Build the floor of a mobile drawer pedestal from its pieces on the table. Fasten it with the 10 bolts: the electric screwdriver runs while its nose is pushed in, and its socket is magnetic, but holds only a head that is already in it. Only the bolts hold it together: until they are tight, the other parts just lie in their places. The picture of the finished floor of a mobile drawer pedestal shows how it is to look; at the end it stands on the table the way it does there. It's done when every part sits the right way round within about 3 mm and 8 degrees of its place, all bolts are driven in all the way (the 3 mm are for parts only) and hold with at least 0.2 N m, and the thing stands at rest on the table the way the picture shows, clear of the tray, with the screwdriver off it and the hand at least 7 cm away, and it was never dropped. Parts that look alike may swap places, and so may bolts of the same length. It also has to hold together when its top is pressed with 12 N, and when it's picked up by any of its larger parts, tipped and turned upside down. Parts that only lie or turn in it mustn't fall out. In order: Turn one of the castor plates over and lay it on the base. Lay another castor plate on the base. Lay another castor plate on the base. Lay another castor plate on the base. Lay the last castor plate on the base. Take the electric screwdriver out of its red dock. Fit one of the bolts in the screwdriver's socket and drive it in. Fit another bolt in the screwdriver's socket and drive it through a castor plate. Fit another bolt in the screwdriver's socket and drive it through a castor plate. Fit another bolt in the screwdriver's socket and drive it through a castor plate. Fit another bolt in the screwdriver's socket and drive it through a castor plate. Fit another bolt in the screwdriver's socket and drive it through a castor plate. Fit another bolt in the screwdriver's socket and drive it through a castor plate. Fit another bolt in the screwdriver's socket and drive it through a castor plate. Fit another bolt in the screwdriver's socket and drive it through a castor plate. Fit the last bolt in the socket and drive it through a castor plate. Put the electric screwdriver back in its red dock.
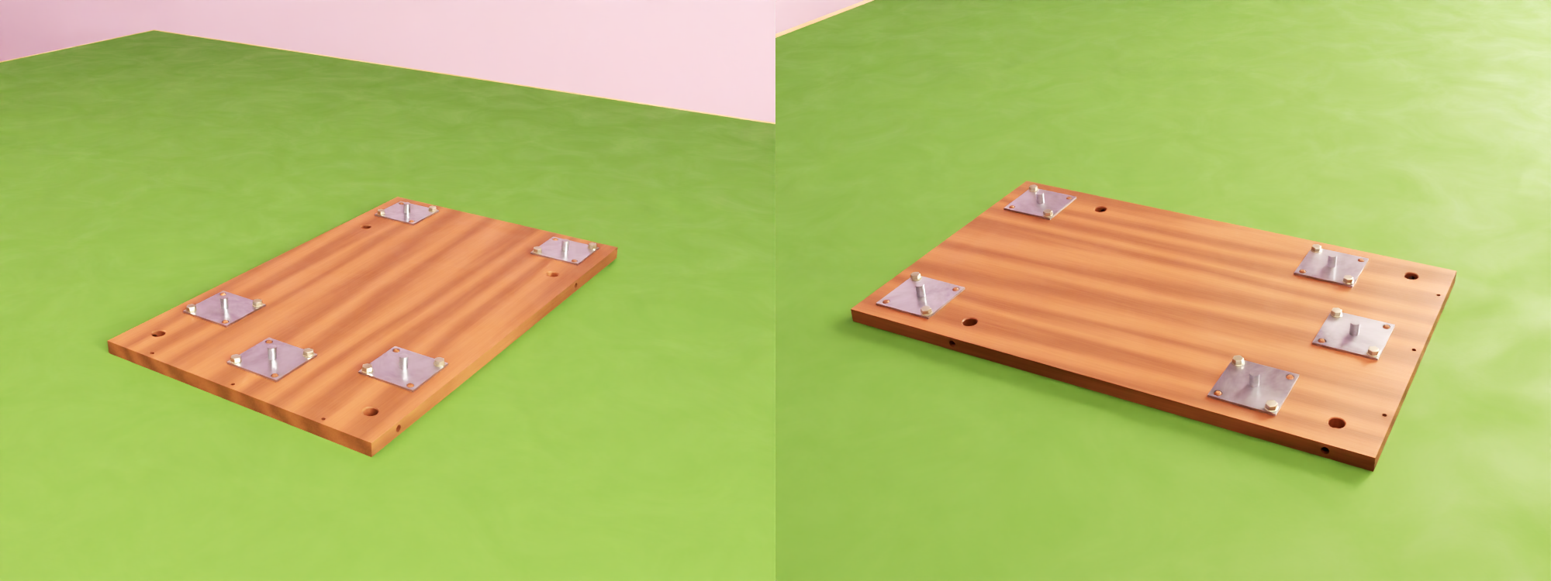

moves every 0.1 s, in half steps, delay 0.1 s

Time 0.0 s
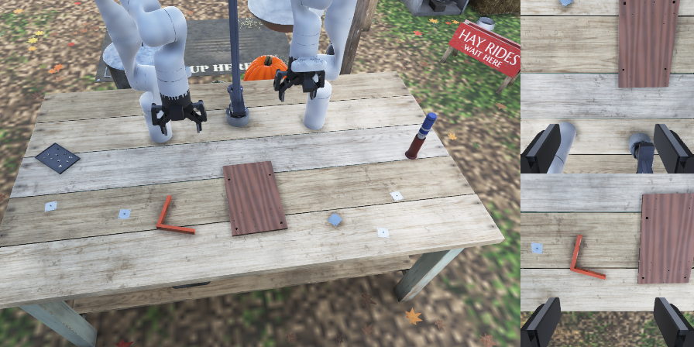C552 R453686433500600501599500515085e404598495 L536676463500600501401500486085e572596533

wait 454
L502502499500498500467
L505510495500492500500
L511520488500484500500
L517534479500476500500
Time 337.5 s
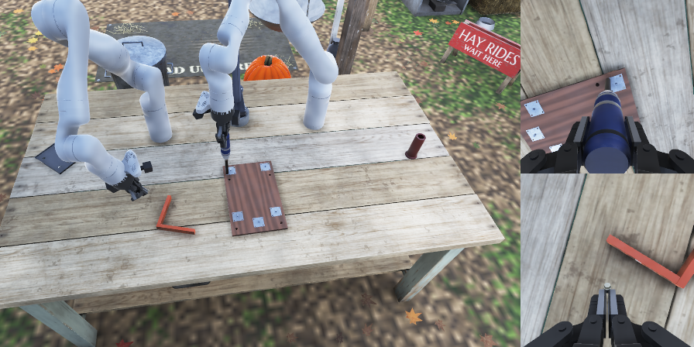C552 R412749425527593526541513410002e386617458 L480725464502600499515501599034e507618533

R600508515506492484500
R599510519506492484500
R597512520505492482500e518522468 L500508500
R596514522503492482500 L500510500
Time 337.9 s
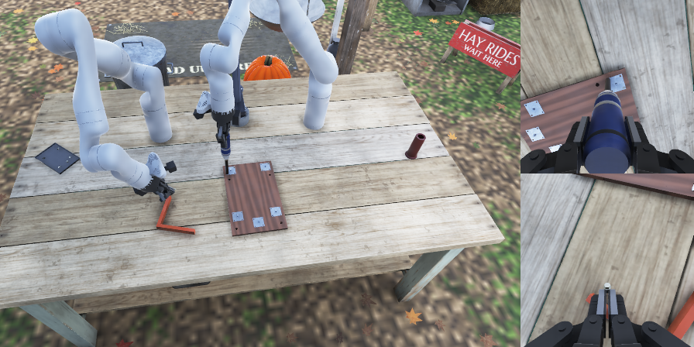C552 R437751428537587532549511414002e389621451 L480725464501600499515501599034e508618533

R598514522504494484500
R600514523504494484500
R599514519502494485500 L501510502
R597514520502494485500
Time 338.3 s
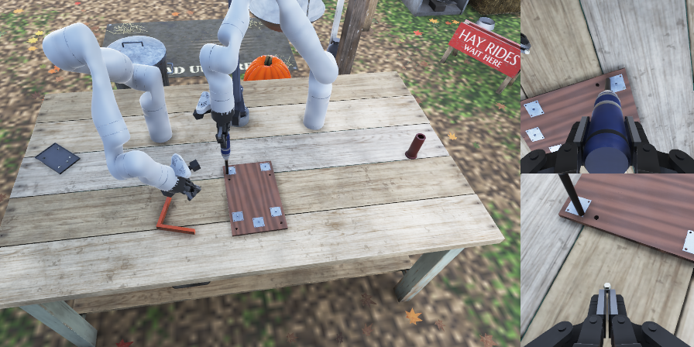C552 R458754433545581538555508417002e394627443 L480725464502600499515501599034e507618533

R598514522502496487500
R596514522503496489500 L500508500
R594512523501496489500
R587512521501496489500
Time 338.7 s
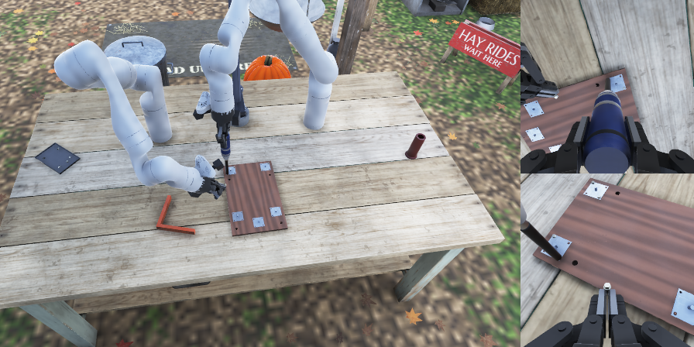C552 R477756437550576541559505419002e400635436 L480725464502600499515501599034e507618533

R578516517501498489500e537530475
R564520513500498492500
R546524510500498494500
R530526504500500494500
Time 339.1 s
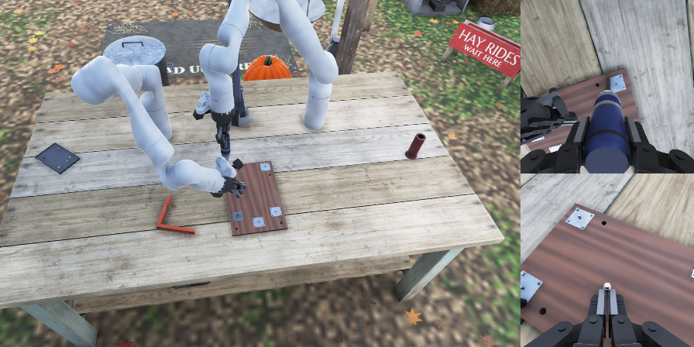C552 R495760441554572544561502421002e409641430 L480725464502600499515501599034e507618533

R515524502 L500508500
R504518501499500498500
R498514499
R498512499
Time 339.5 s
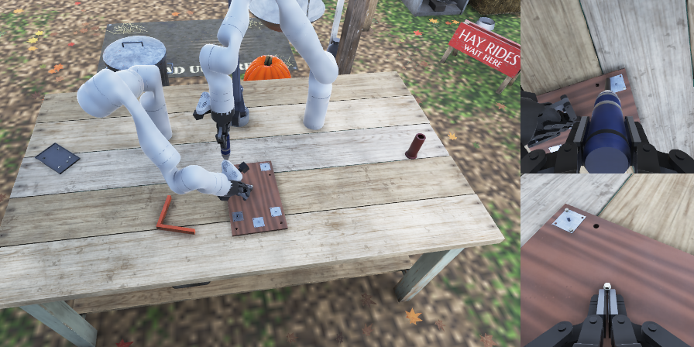C552 R501765442556570544562500421002e410647426 L480725464502600499515501599034e507618533

R498508499
R499506498
R499506498
R499506498
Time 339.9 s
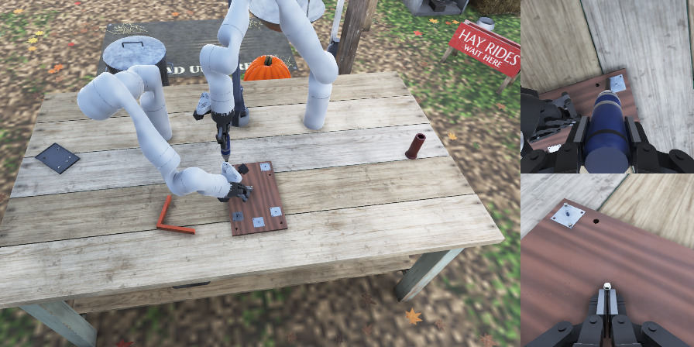C552 R500767442556570544562500421002e410649426 L480725464502600499514501599034e507618533

hold
hold
hold
hold
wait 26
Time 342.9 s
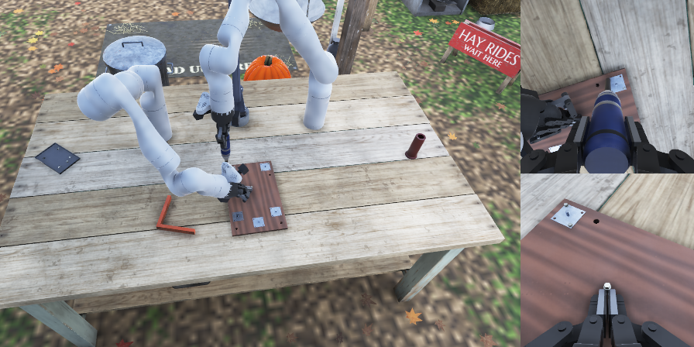C552 R500767442556570544562500422002e410649425 L480725464502600499515501599034e507618533

hold
hold
hold
hold
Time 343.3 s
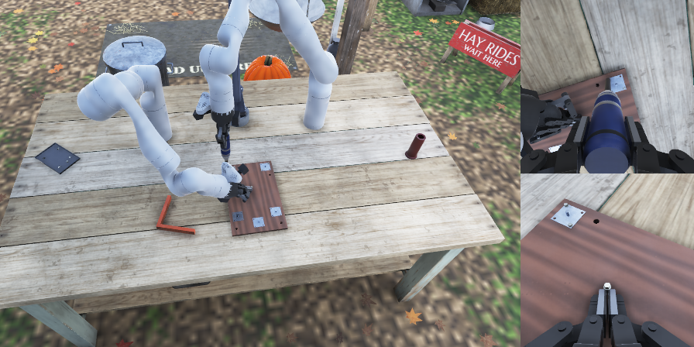C552 R500767442556570544562500422002e410649425 L480725464502600499515501599034e507618533

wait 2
L501502502
L501492502
L505474503499506502500
L513454501497514503500
L527438494495524505500
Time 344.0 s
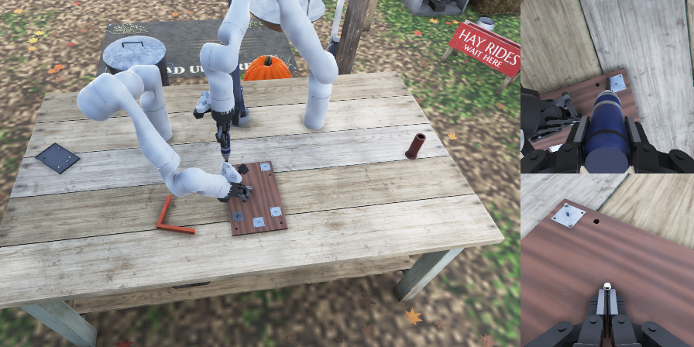C552 R500767442556570544562500422002e410649425 L480725464501600498516502599034e509617534

L544444494491534507500e573454516
R499502498 L562448493488544508500
R498494499 L571452494484550509500
R497486497 L577460493481554507500
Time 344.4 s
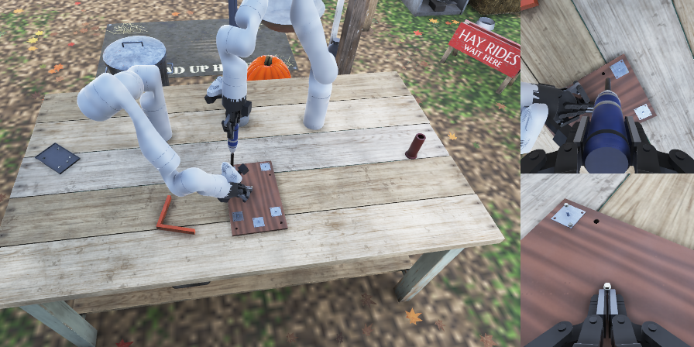C552 R501767442556570544562500422002e410649425 L489712463495600492540509591034e525607537

R499480498 L577466493479556506500
R502480499 L577470493476556505500
R502480499 L574472491476554503500
R500478500 L565480488478550502500
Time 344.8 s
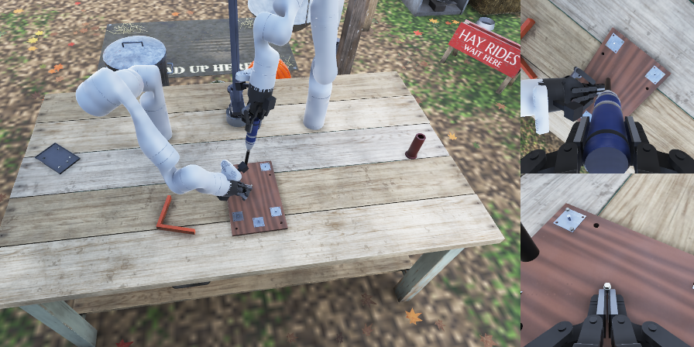C552 R500763442556570544562500421002e409646427 L506705461484597482572524565034e556597538

R500478500 L551494488479544500500
R500480500 L533508493481534499500
R500484500 L515516500485526500500
R498490501 L504512501492516500500
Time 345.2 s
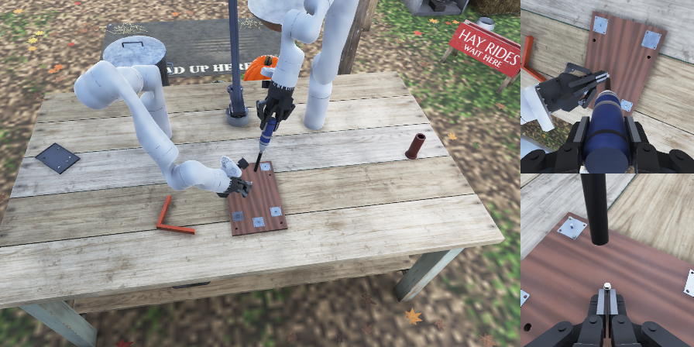C552 R500759441556570544562500421002e409643429 L517703459476593473589532534034e579596538

R500494500
R500498500 L500498500
hold
L500498500498500501500
